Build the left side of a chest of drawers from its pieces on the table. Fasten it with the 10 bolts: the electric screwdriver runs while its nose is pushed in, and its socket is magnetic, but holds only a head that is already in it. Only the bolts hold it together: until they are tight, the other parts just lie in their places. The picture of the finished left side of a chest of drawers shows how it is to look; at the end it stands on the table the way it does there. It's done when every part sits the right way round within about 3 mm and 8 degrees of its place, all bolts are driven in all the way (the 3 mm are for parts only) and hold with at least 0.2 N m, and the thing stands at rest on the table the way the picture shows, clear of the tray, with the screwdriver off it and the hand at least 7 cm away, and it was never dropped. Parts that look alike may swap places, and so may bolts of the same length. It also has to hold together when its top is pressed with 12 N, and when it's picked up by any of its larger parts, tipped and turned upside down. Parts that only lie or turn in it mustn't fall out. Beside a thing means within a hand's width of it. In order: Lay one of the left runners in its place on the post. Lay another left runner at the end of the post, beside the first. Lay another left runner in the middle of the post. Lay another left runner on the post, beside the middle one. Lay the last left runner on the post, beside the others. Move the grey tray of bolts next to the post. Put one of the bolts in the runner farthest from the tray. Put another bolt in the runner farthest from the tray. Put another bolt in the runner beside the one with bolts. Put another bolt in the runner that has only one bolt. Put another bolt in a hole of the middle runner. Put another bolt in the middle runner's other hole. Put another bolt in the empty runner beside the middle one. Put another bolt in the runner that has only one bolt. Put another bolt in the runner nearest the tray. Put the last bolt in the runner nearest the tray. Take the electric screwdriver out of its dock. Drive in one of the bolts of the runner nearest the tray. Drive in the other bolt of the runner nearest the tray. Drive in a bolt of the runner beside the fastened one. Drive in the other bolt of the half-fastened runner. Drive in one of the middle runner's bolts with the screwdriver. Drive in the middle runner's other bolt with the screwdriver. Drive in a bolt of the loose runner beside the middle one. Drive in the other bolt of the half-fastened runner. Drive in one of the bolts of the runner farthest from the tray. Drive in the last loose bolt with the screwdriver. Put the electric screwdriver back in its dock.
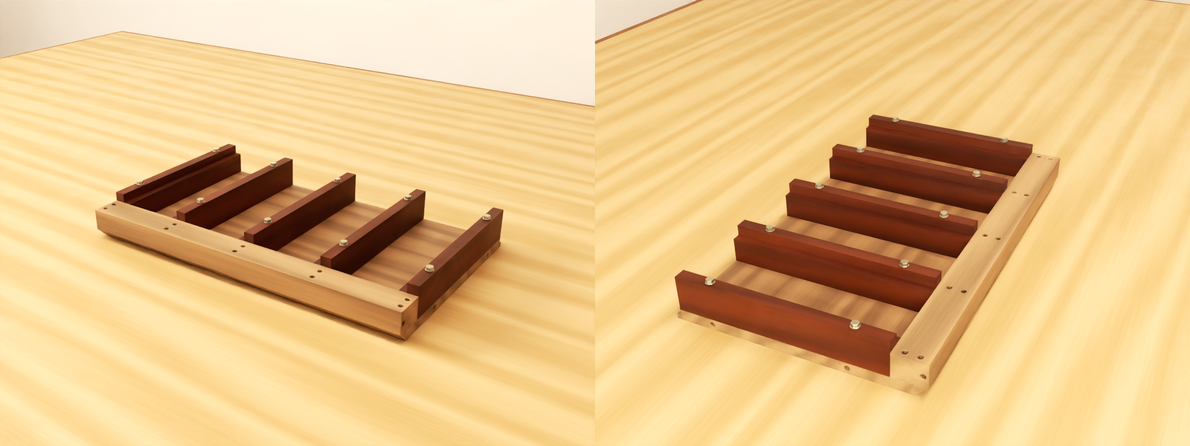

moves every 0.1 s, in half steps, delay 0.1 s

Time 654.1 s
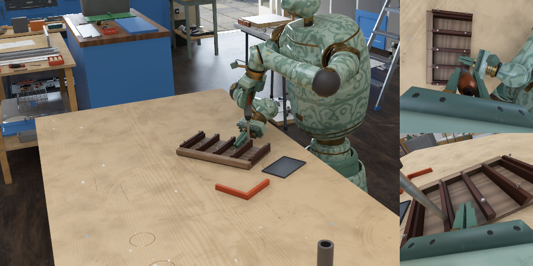C523 R521711716436545438430500572003e532688817 L529668714477595522565498576030e592629650

L477468460
L464478439
R500508500 L454488427
L453494425
L460498435
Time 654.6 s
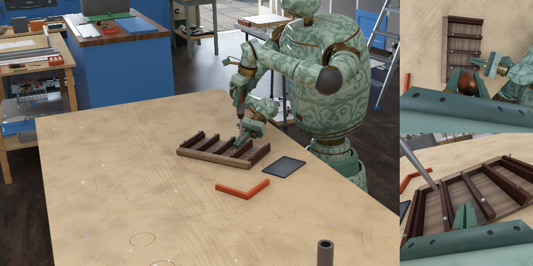C523 R521711716436545438430500572003e532687817 L520663698477595522565498576030e594628649

L470502448
L483506469
L491508486
hold
L500500500
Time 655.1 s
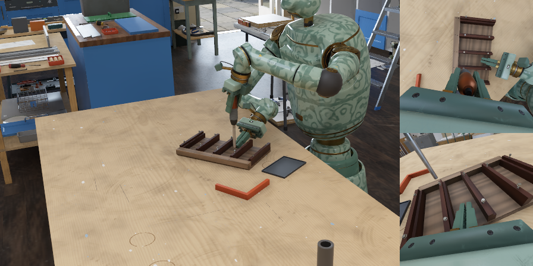C523 R521711716436545438430500572003e532687817 L515665690477595522565498576030e594630649

hold
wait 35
L500500500
L500502500
L501506499
L501506499
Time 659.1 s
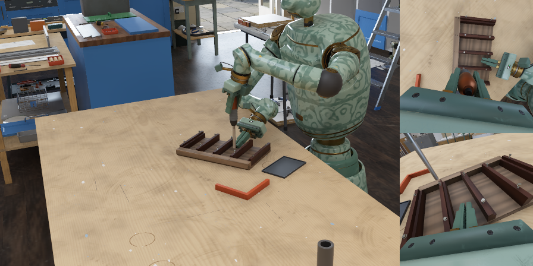C523 R521711716436545438430500572003e532687817 L515666690477595522565498576030e594630649

L500506500
L500506500
L500506500
hold
L501500501
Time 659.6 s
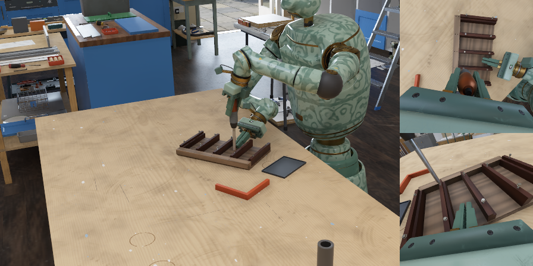C523 R521711716436545438430500572003e532687817 L515667690477595522565498576030e594631649

hold
hold
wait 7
L500502500
L501506499
L501510499
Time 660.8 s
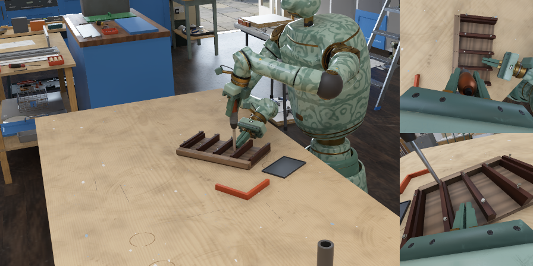C523 R521711716436545438430500572003e532687817 L515668690476595522565499576030e594632649

L500514500
L500514500
L500512500
L500510500
hold
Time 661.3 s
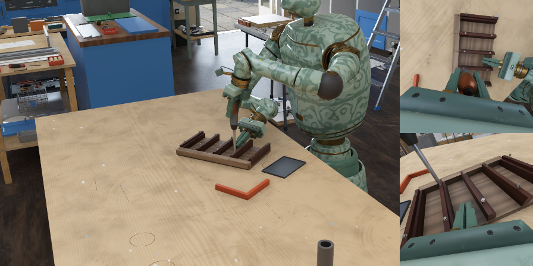C523 R521711716436545438430500572003e532687817 L515669690477595522565499576030e594632649

L500510500
hold
L500510500
hold
hold
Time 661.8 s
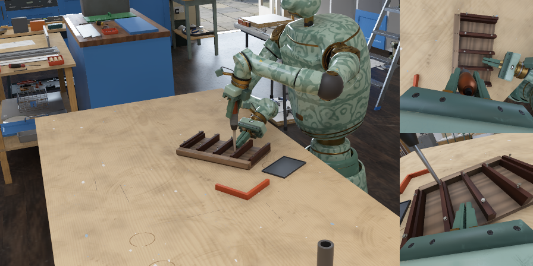C523 R521711716436545438430500572003e532687817 L515669690477595522565499576030e594632649

hold
L500510500
hold
hold
hold
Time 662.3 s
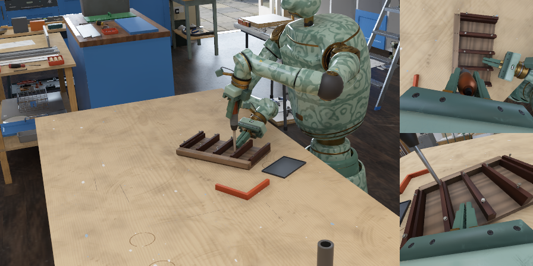C523 R521711716436545438430500572003e532687817 L515670690477595522565499576030e594633649

hold
hold
hold
L500510500
hold
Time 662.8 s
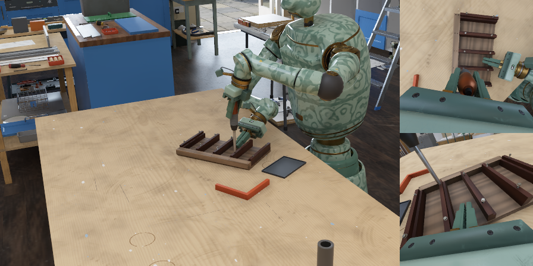C523 R521711716436545438430500572003e532687817 L515670690477595522565499576030e594633649

hold
hold
hold
hold
L500510500
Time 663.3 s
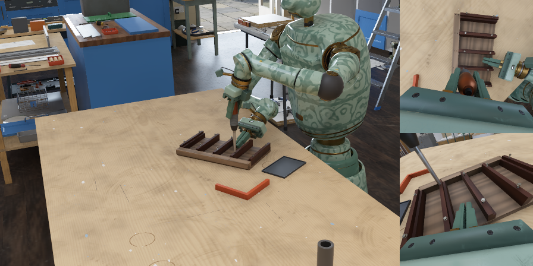C523 R521711716436545438430500572003e532687817 L515670690476595522565499576030e595633649

hold
hold
hold
hold
hold
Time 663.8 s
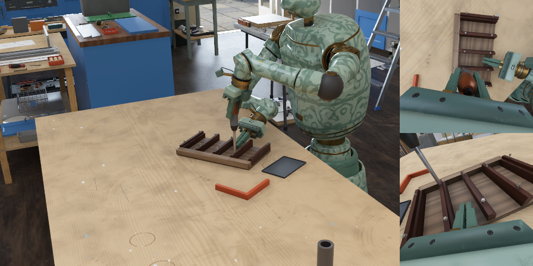C523 R521711716436545438430500572003e532687817 L515670690477595522565499576030e595633649

hold
L500510500
hold
hold
hold
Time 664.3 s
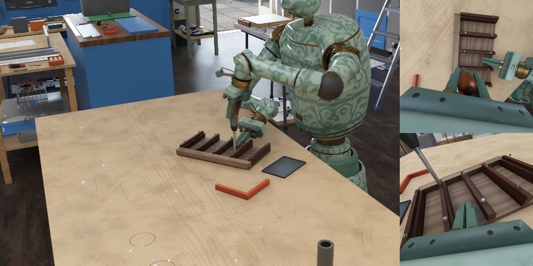C523 R521711716436545438430500572003e532687817 L515670690476595522565499576030e595633649

hold
hold
L500510500
hold
hold
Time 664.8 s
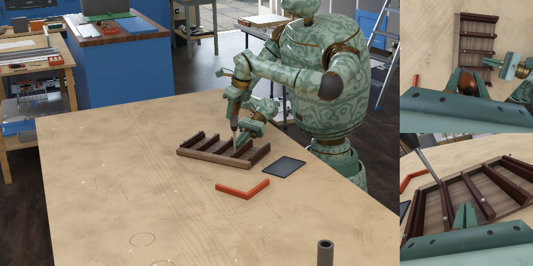C523 R521711716436545438430500572003e532687817 L515670690477595522565499576030e595633649

hold
hold
L500510500
hold
hold
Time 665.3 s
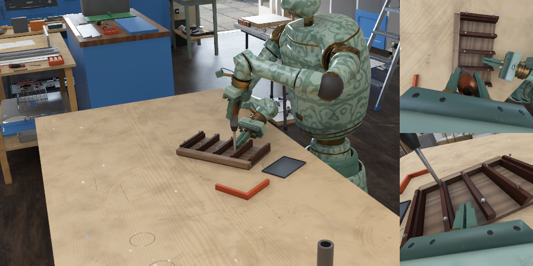C523 R521711716436545438430500572003e532687817 L515671690477595522565499576030e595633649

hold
hold
hold
L500510500
hold
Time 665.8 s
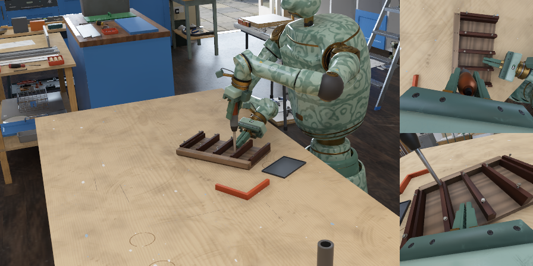C523 R521711716436545438430500572003e532687817 L515671690476595522565499576030e595633649

hold
hold
hold
hold
L500510500
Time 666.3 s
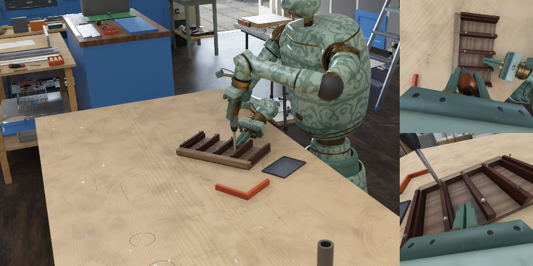C523 R521711716436545438430500572003e532687817 L515671690476595521564499577030e595633649

hold
hold
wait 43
L499500501
L497488500
L493476504
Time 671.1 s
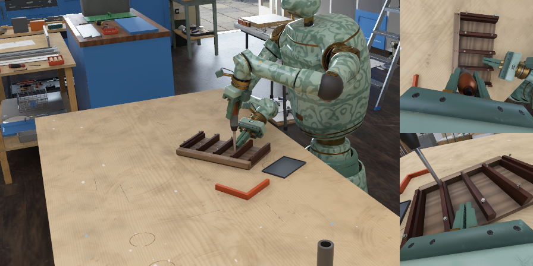C523 R521711716436545438430500572003e532688817 L515670690477595522565498576030e594633649

L487460510
L468460521
L446476534
L438490537
L444496534
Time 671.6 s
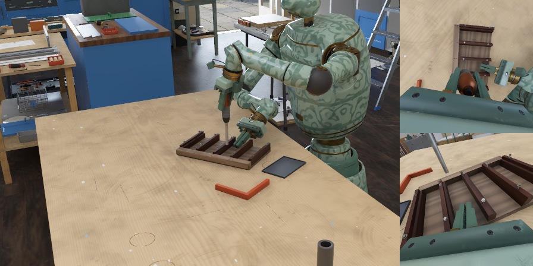C523 R521711716436545438430500572003e532687817 L505663697477595522565498576030e583629655

L462504521
L480510511
L493508504
L497502500
hold
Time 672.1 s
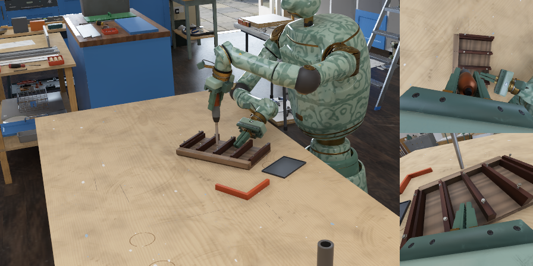C523 R521711716436545438430500572003e532687817 L499665700477595522565498576030e578629658

hold
hold
hold
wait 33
L500500500
L500502500
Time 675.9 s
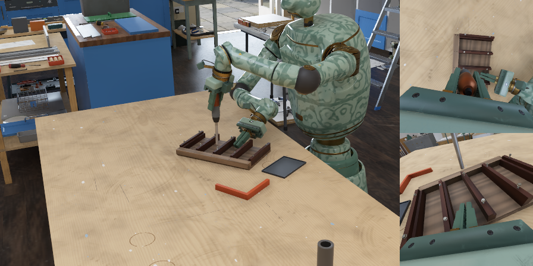C523 R521711716436545438430500572003e532687817 L499665700477595522565498576030e578629658

L501506499
L501506499
L500506500
L500508500
L500506500
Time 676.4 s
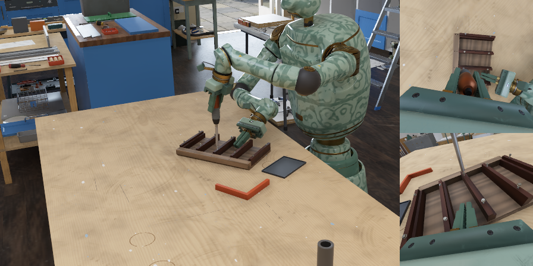C523 R521711716436545438430500572003e532687817 L499667700477595522565498576030e578631658

hold
L501498501
hold
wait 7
L500500500
L500504500
